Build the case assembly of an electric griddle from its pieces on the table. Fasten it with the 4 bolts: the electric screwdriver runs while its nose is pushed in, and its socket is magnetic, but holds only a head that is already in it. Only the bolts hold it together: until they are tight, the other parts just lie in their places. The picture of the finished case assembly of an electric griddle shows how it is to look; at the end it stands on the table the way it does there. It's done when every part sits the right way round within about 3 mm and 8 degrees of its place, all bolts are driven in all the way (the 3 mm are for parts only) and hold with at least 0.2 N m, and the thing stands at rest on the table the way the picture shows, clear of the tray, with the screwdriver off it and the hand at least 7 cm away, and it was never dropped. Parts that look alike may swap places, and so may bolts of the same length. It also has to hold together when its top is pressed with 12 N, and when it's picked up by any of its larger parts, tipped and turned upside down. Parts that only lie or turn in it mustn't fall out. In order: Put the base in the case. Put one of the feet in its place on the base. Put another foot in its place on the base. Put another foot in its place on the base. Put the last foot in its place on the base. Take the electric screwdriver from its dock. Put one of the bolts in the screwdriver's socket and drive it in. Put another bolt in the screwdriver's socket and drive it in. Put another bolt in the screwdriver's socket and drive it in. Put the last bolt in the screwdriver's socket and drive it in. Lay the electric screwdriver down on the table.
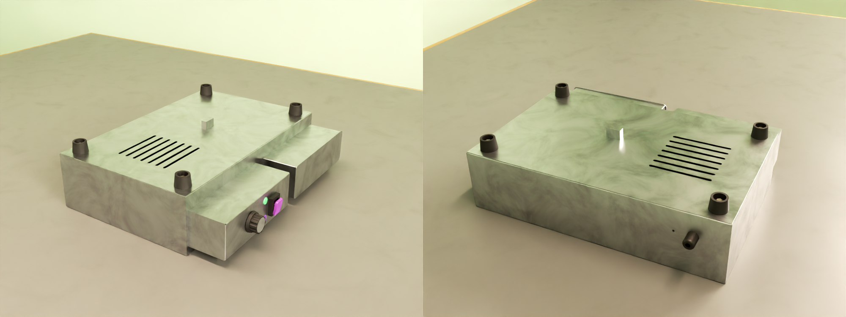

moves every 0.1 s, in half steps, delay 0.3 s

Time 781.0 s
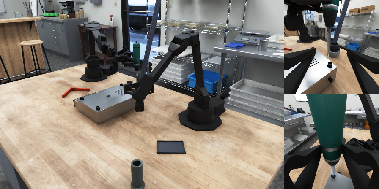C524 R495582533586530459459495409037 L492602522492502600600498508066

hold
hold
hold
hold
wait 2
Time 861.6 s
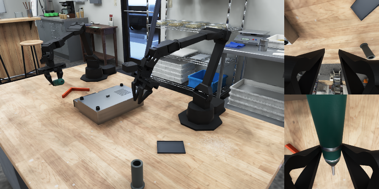C524 R373616546505600496428501431037 L493599450462591483558509419030

R404548566521518523500
R414548563517516521500
R431550552513514517500
R447552541509510515500
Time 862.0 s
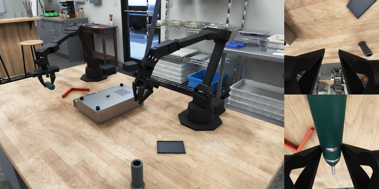C524 R356624557493599511420501440037 L494598449463591482557507418030

R466548524
R481544509
R490532501
R492522497
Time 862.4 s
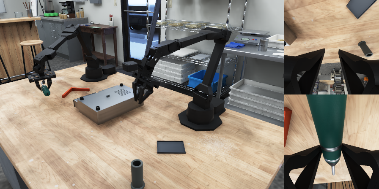C524 R346635566487597520416500446037 L494598449463591482557507418030

R492514497
R492508497
R492504497
R492502497
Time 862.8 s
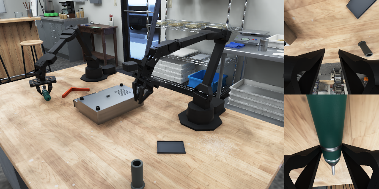C524 R345642567486597521416500446037 L494598449463591482557507418030

R492498497
R492500497
hold
hold
hold
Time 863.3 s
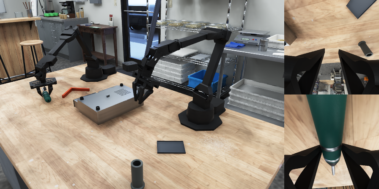C524 R345644567485597521416499446037 L494598449463591482557507418030

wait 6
R492500497498502502525
hold
hold
hold
hold
hold
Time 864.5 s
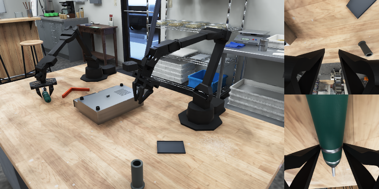C524 R345645567485597521416499446051 L494598449463591481557507418030

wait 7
R492488497
R490470493494500504500
R491448491492500503500
R489426489
R487404489490500505500
R485390489
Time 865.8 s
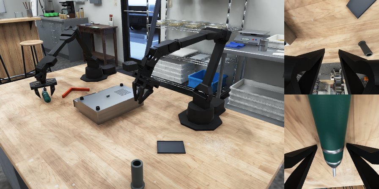C524 R345645567486597521416499446062 L494598449463591481557507418030

R485386491
R487388491
R489394491
R492406494
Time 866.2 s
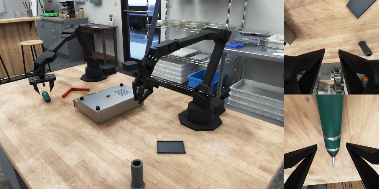C524 R345636567485597521416499445062 L494598449463591481557507418030

R492422494
R494438494
hold
hold
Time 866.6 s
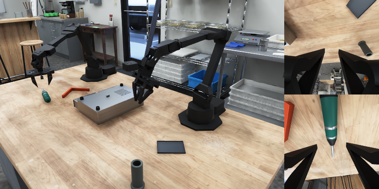C524 R345625567485597521416499445062 L494598449463591481557507418030

hold
hold
hold
hold
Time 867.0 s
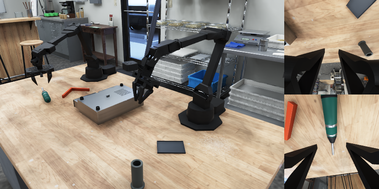C524 R345623567485597521416499446062 L494598449463591481557507418030

hold
hold
hold
hold
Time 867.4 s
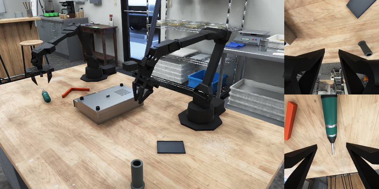C524 R345623567485597521416499446062 L494598449463591481557507418030

hold
hold
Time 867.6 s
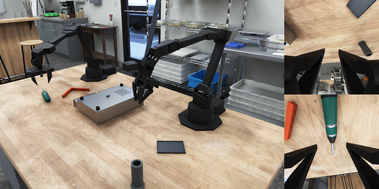C524 R345623567485597521416499446062 L494598449463591481557507418030

hold
hold
hold
hold
hold
hold
hold
hold
hold
hold
hold
hold
hold
hold
hold
hold
hold
hold
hold
hold
hold
hold
hold
hold
hold
hold
hold
hold
hold
hold
hold
hold
hold
hold
hold
hold
hold
hold
hold
hold
hold
hold
hold
hold
hold
hold
hold
hold
hold
hold
hold
hold
hold
hold
hold
hold
hold
hold
hold
hold
hold
hold
hold
hold
hold
hold
hold
hold
hold
hold
hold
hold
hold
hold
hold
hold
hold
hold
hold
hold
hold
hold
hold
hold
hold
hold
hold
hold
hold
R494470494
done
